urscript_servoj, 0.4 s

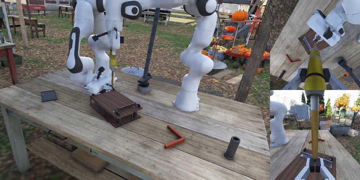R joints -2 19 21 144 106 78 16, 436 -29 185, 0 100 0, 100 0 0, 2. L joints 41 -5 4 114 0 70 -4, 436 -20 399, 0 1 -100, -75 -66 -1, 34. Camera 1263 511 648, -82 -38 -43, -45 89 8
servoj([-0.0357, 0.3333, 0.3732, 2.5118, 1.8439, 1.3610, 0.2726]) # right
rq_move(250) # right
servoj([0.7167, -0.0815, 0.0733, 1.9900, 0.0075, 1.2302, -0.0615]) # left
rq_move(148) # left

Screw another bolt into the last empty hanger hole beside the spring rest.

servoj([-0.0413, 0.3288, 0.3688, 2.5173, 1.8358, 1.3674, 0.2736]) # right
rq_move(224) # right
servoj([0.7169, -0.0811, 0.0737, 1.9911, 0.0061, 1.2291, -0.0609]) # left
rq_move(255) # left
